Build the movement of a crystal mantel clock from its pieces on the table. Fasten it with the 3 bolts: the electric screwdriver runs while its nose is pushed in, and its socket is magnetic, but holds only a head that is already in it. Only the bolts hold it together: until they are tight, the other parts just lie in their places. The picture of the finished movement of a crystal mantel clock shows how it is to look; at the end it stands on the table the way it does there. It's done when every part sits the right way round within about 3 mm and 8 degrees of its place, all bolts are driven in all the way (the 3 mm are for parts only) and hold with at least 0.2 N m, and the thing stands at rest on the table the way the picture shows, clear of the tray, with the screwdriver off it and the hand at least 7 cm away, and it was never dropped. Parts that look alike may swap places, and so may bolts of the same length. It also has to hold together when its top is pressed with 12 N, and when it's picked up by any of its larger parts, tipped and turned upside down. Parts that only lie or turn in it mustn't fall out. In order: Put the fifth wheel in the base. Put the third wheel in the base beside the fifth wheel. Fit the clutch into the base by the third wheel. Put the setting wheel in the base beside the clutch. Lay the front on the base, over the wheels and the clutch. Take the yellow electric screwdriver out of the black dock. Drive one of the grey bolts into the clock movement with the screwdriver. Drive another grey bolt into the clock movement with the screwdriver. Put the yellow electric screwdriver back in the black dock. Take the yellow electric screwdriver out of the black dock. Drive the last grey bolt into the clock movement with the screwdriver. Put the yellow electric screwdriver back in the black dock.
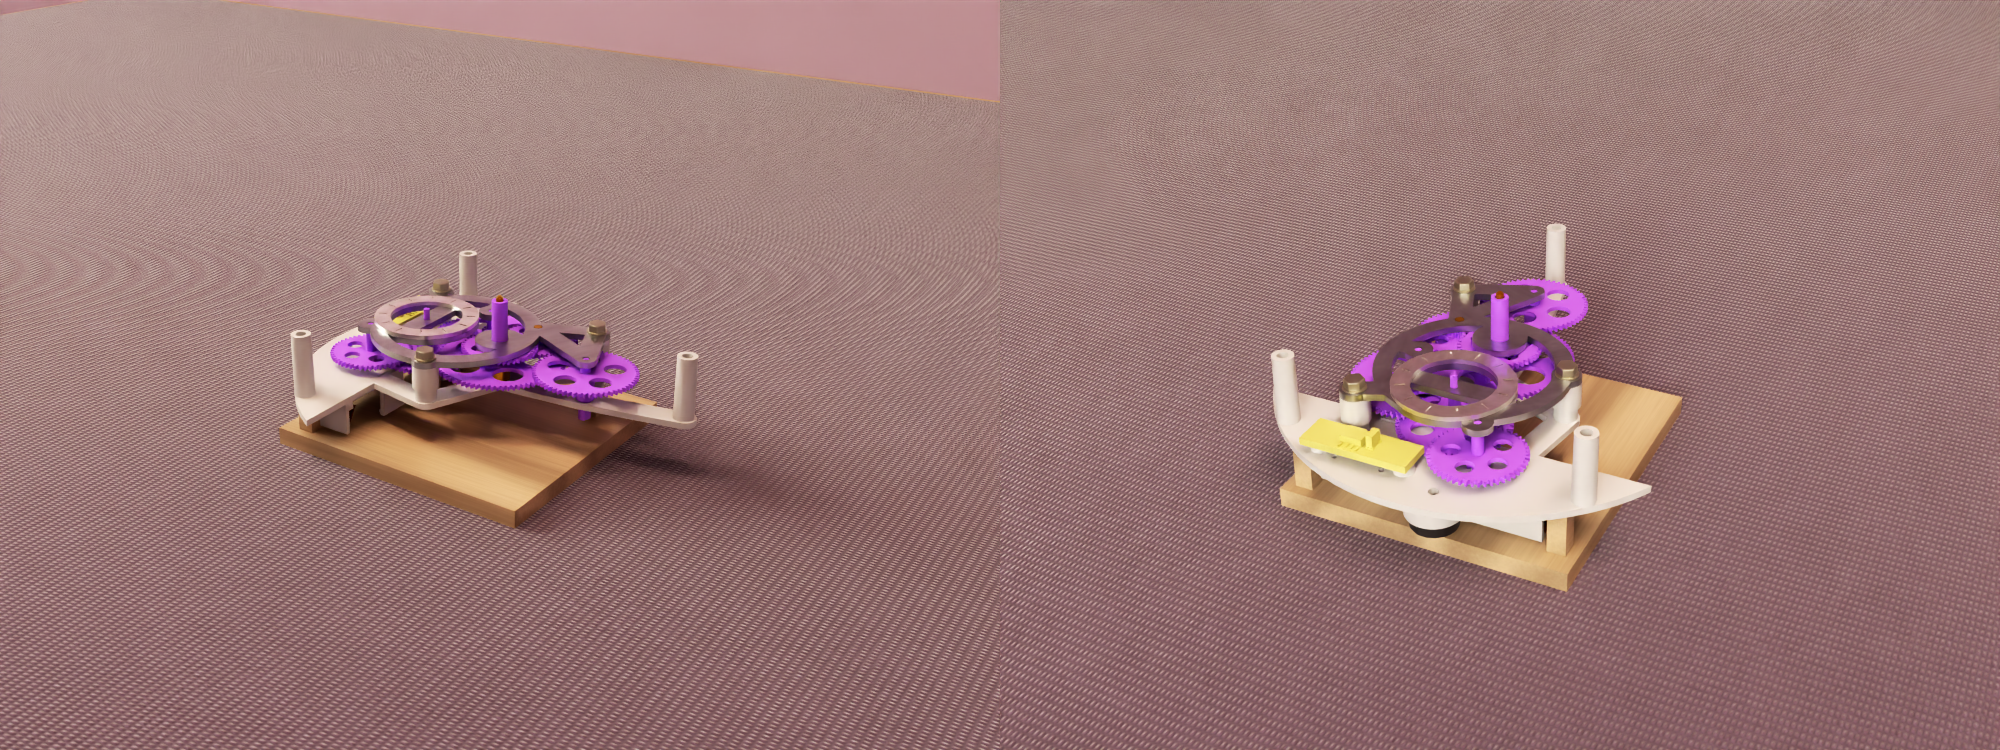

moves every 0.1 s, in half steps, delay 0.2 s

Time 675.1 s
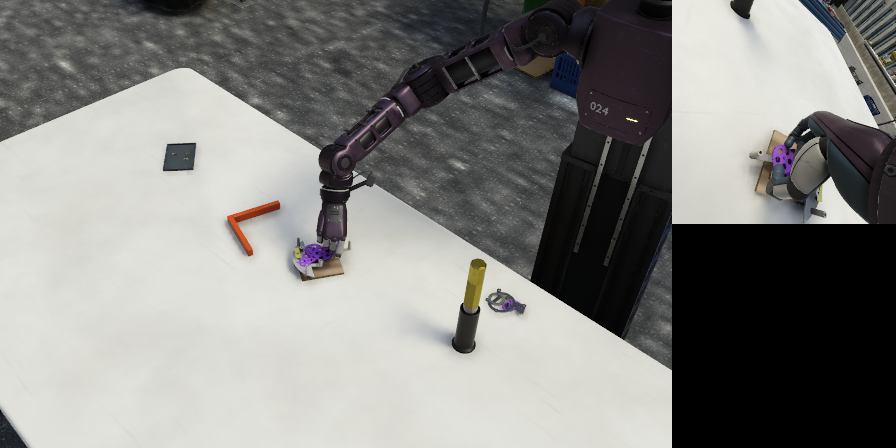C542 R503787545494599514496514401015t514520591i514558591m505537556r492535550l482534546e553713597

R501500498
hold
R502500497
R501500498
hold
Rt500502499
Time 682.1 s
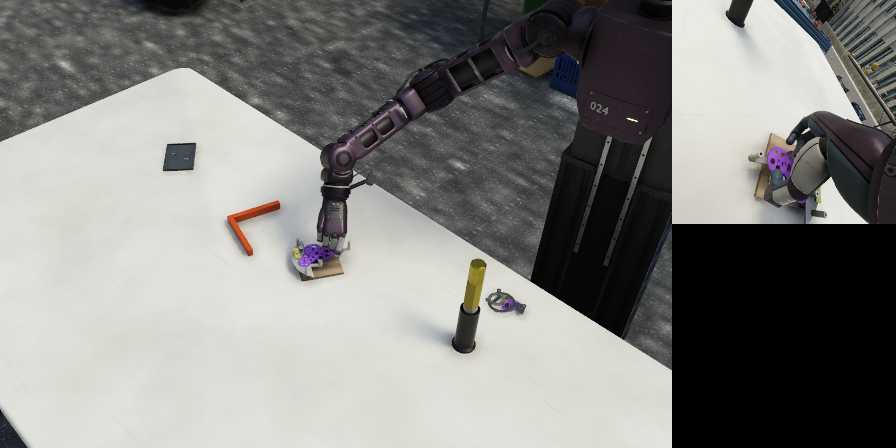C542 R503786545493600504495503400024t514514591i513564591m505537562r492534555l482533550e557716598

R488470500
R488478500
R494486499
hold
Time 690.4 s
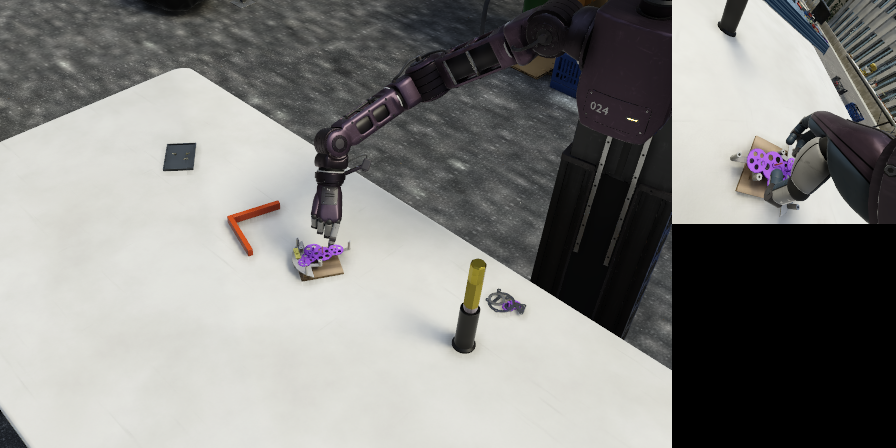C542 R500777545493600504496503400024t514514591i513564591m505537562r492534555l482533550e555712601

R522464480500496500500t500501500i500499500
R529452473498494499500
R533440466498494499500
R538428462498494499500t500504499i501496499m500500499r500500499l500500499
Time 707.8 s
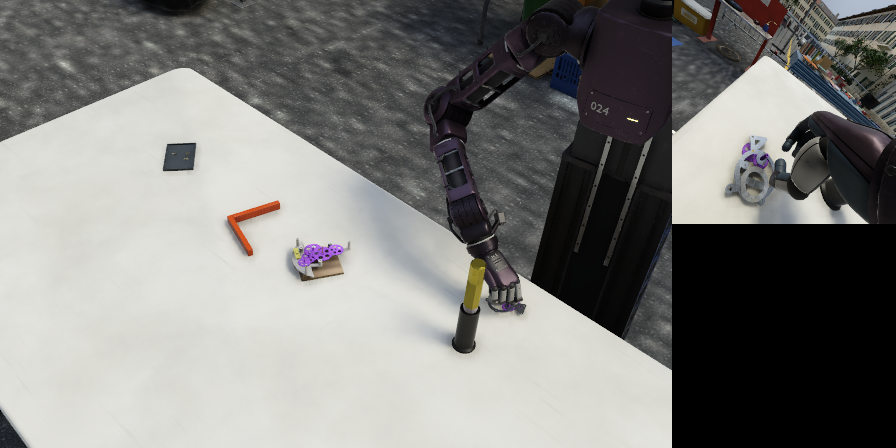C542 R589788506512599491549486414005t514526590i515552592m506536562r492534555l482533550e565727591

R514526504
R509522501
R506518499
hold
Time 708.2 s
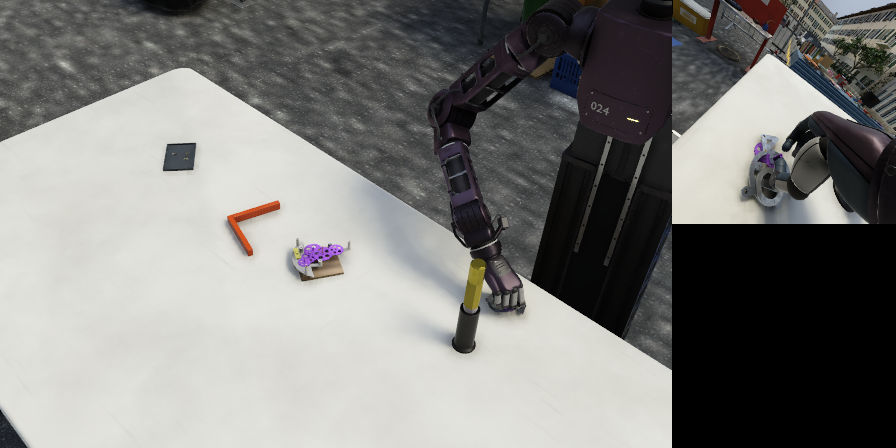C542 R592793508513599491549486414005t514526590i515552592m506536562r492534555l482533550e567728591

R501504498
hold
R501500498502502501500
hold
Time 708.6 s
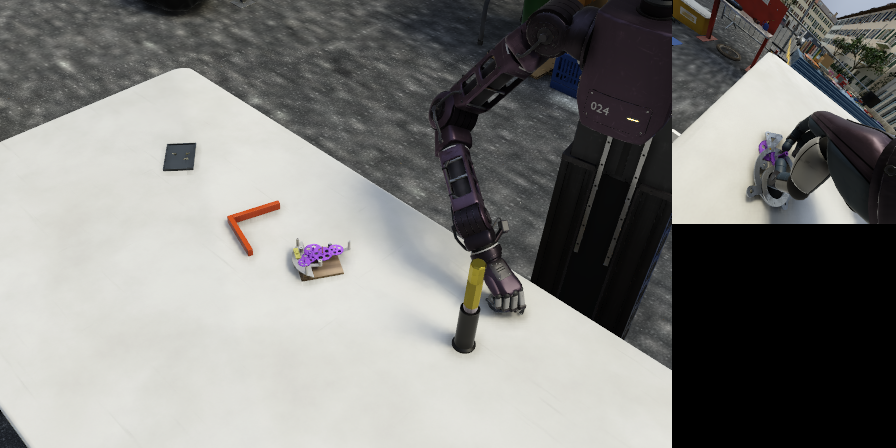C542 R592795507513599491549486414005t515527590i515552592m506536562r492534555l482533550e568729590

hold
Rt500500501
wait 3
Rt500502500i500498500
Rt500505500i500495500
hold
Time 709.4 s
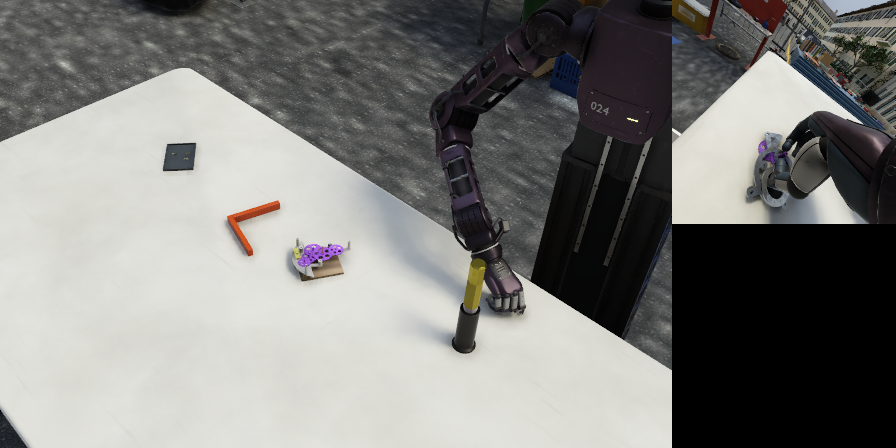C542 R592795507512599491548486413005t515527591i515552592m506536562r492534555l482533550e568729590

Rt500504500i501495500
Rt500503500i501495500
Rt500499500i500499500
Rt500501498i500498498m500500499l500500499
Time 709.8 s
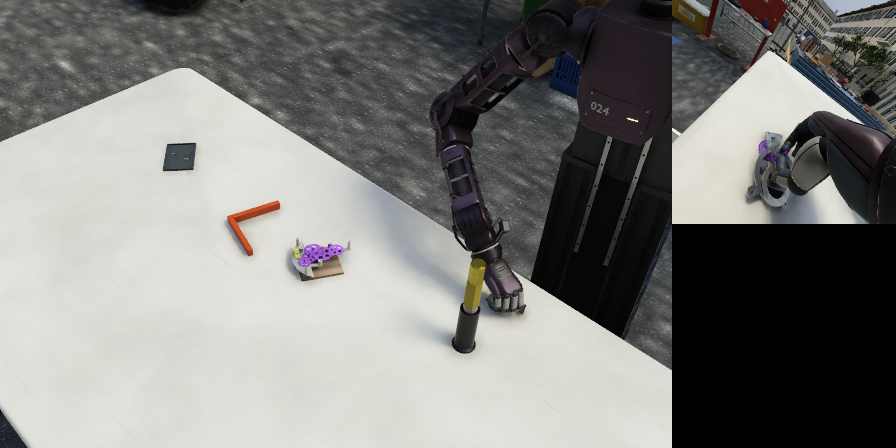C542 R592795507512599491548486413000t515531591i516547592m506536562r492534555l482533550e568729590

Rt500502497i500497497m500500497r500500498l500500498
Rt501504498i501496498
Rm500500497r500500497l501500498
Rm500500497l501500498
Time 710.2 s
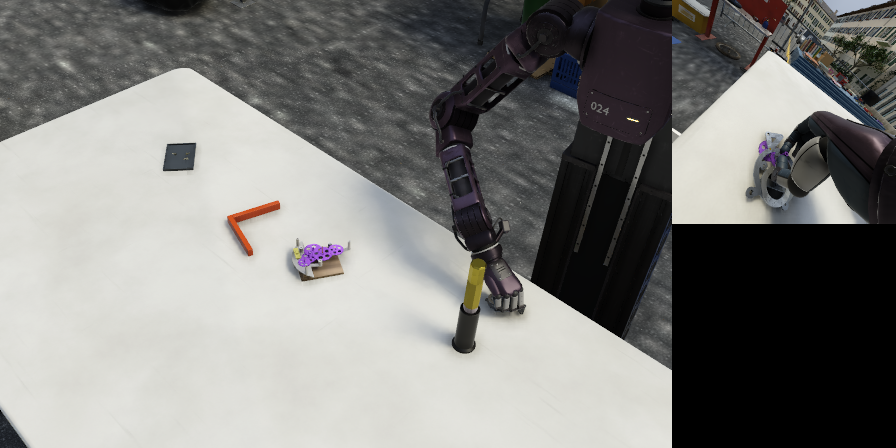C542 R592795507512599491548486413000t514531590i516546591m506536560r492534554l482533549e568729590

Rr500500498
Rm500500498r500500498l500500498
Rm500501498
Rr500501499l500501499
hold
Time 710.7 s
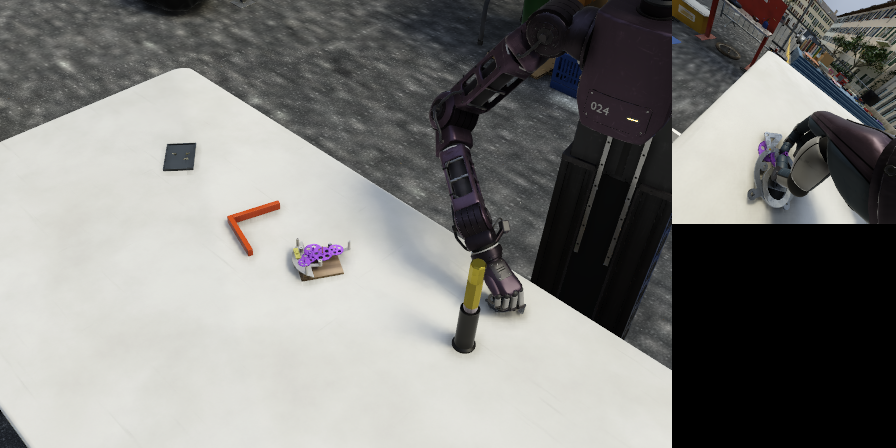C542 R592795507512599491548486413000t515531590i516545591m506537556r492534551l482533546e568729590

Rr499501499
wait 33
Rt501503499
hold
hold
hold
hold
hold
hold
hold
hold
hold
hold
hold
hold
hold
hold
hold
hold
hold
hold
hold
hold
hold
hold
hold
hold
hold
Rt501508496i501493495m500500501
Rt502514492i502488491m500499500
Rt503516490i503486489m500500499r500501499l500501499
Rm500500498r500501498l500500498
Ri503485489l500500498
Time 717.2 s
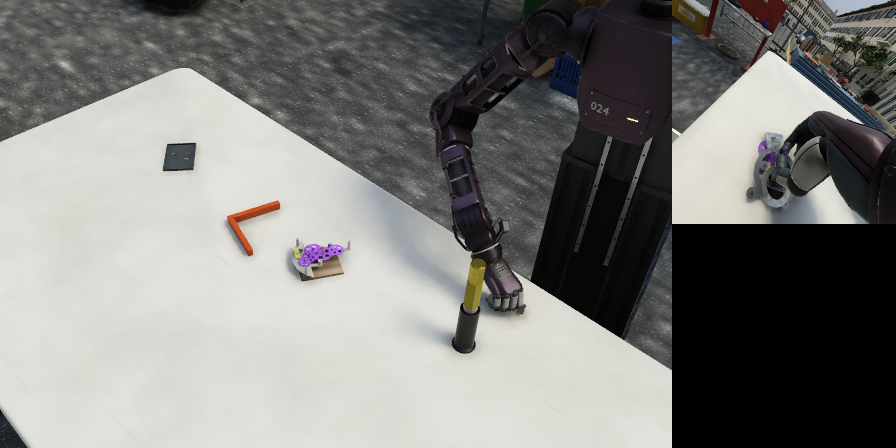C542 R592795507512599491548486413000t515532590i516545591m506537556r491535550l482534545e568729590

Rm500501498r500501498l500500499
Rl500501499
hold
hold
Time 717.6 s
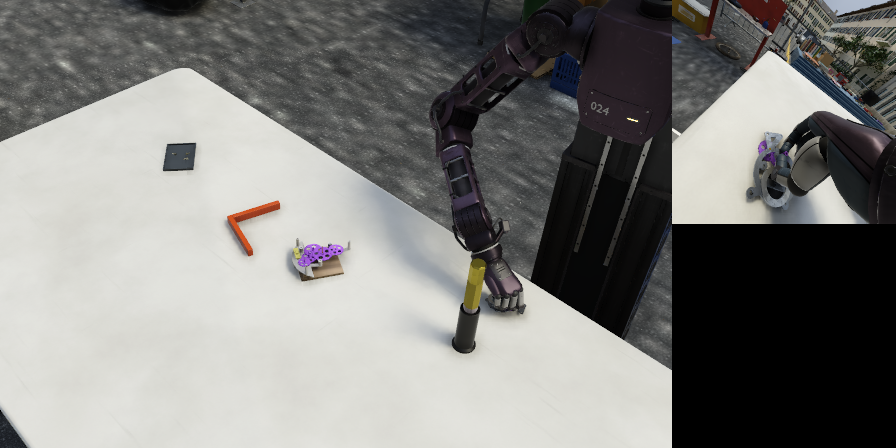C542 R592795507512599491548486413000t515532590i516545591m506538553r491536547l482535543e568729590

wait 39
R501494498
R502482501
R500468500t502516490
R498452499500498500500e492490514
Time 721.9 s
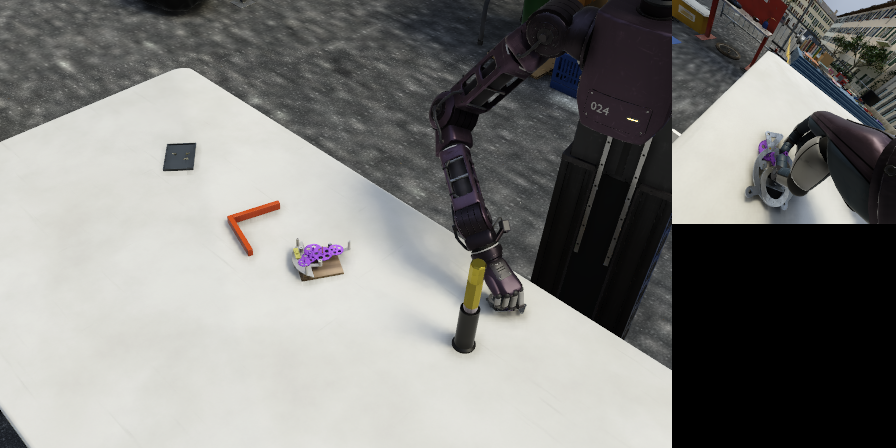C542 R592794507512599491548486413000t515532590i516545591m506538553r491536547l482535543e568729590

R496440500
R491430499500496500500
R487426499500494500500
R483422497502494501500
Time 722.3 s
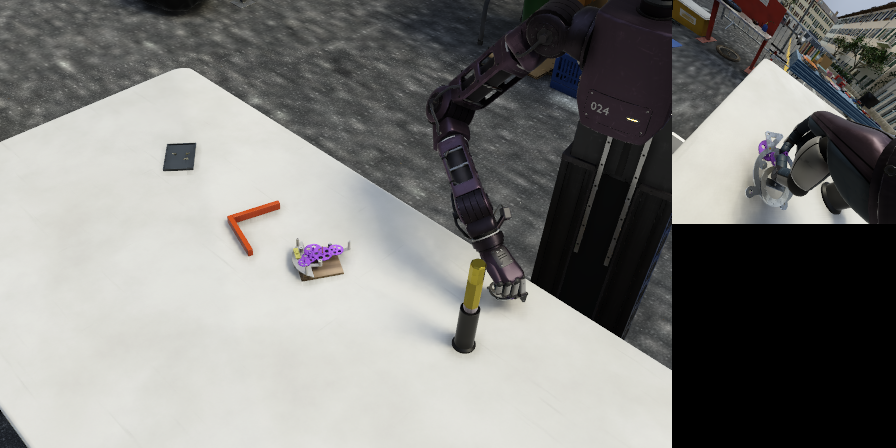C542 R592784508512599491549486414000t515532590i516545591m506538553r491536547l482535543e567727593

R482422496502494501500
R483422494500494500500
R480422495500494500500
R480424495502494501500
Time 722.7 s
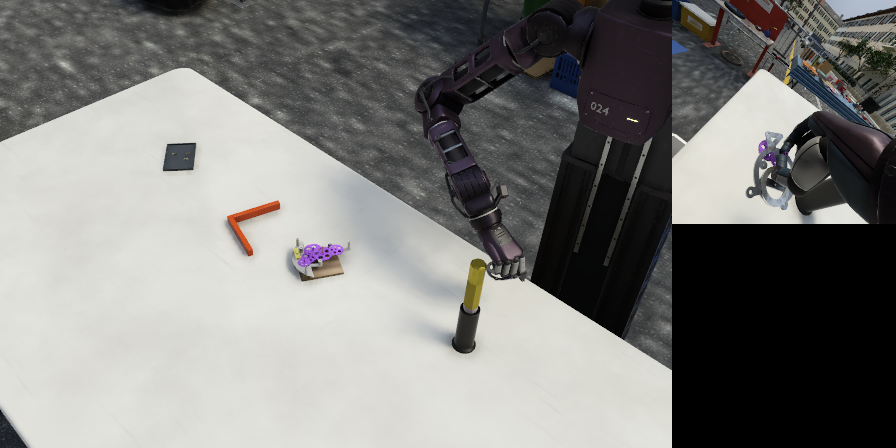C542 R588769507512599492552487416000t515532590i516545591m506538553r491536547l482535543e560722593

R482424496
R483428497500496500500
R483428497500494500500
R482426496500494500500
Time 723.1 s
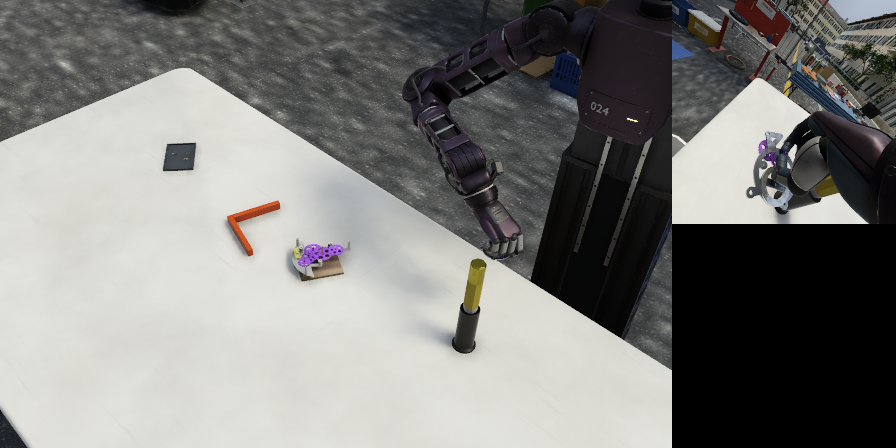C542 R584753507512599493555488418000t515532590i516545591m506538553r491536547l482535543e553716592

R480422497502494501500
R480424497502494501500i503485490
R475426499502492501500
R465434499502490501500
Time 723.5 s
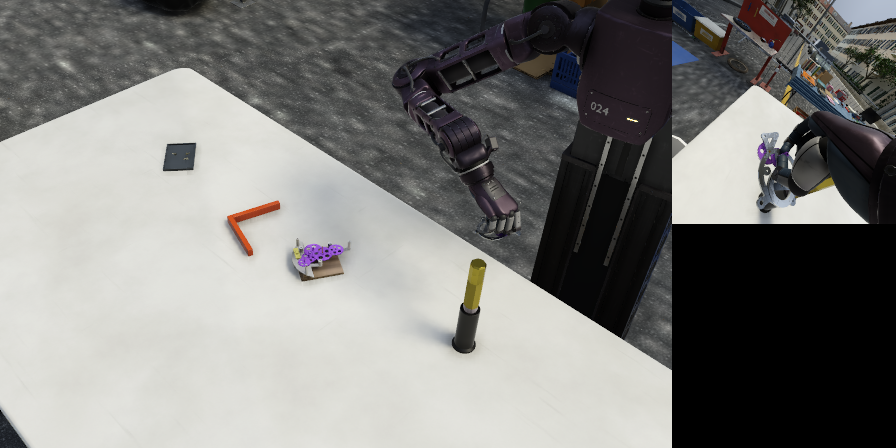C542 R580739506511599493559488420000t514532590i516545591m506538553r491536547l482535543e547710590

R450446502501486503500t504516490e470450495
R437466503501484503500e472444504
R430492506501482503500e479454508
R431516509501482503500
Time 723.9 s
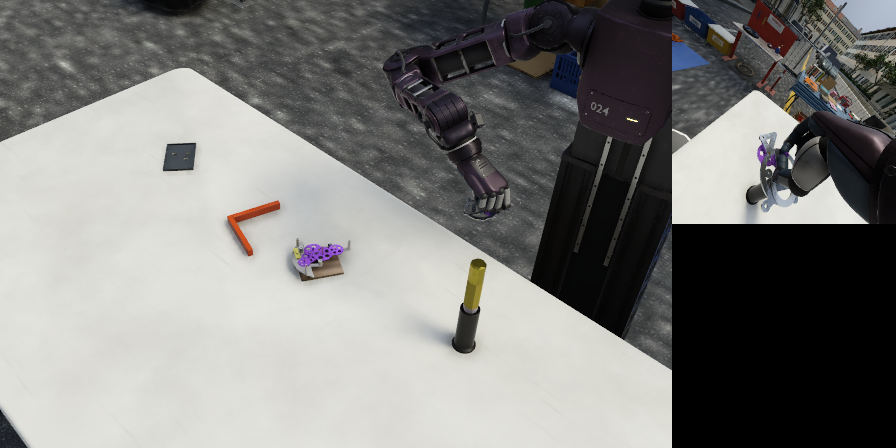C542 R572726507510599495565489425000t514532590i516545591m506538553r491536547l482535543e541702587

R440536510501484503500e495482508
R452554513501488503500
R461564513501490503500
R468572513501492503500
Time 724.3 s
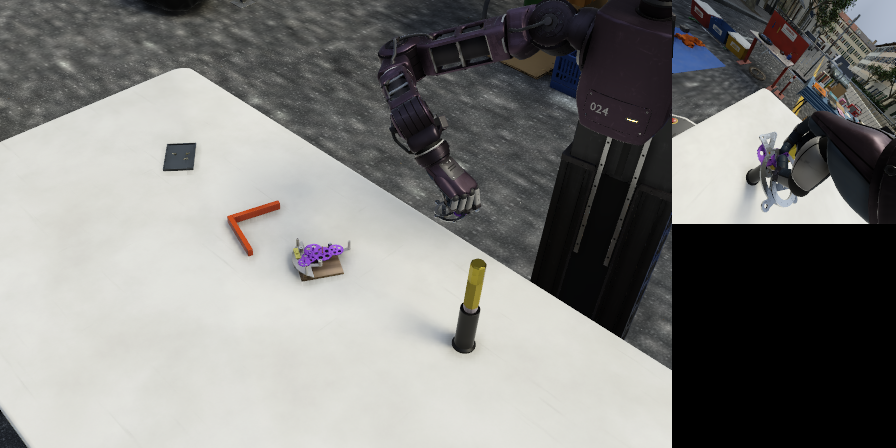C542 R558730508509599496573490433000t514532590i516545591m506538553r491536547l482535543e538695589

R472572511501492503500
R475572510501492503500
R475570510501492503500
R475574510501494503500
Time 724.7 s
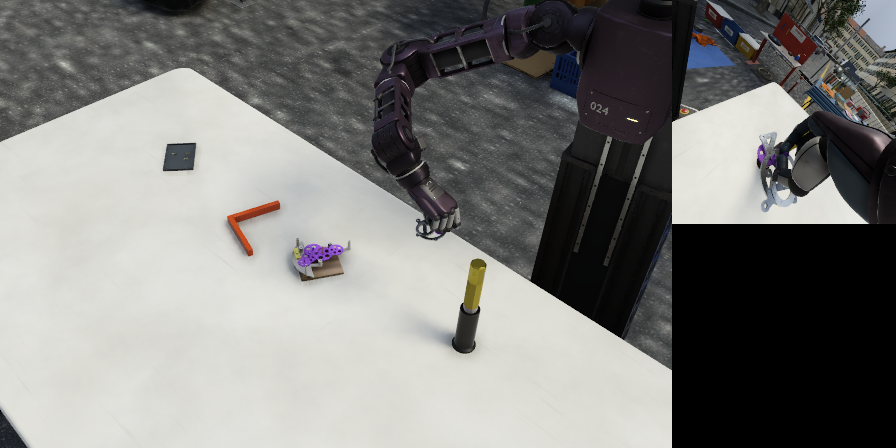C542 R552745511509600496577491437000t514532590i516545591m506538553r491536547l482535543e540698589

R476570509501494503500
R478564510501494503500t505516490
R479556508501494503500
R483548508e503512488
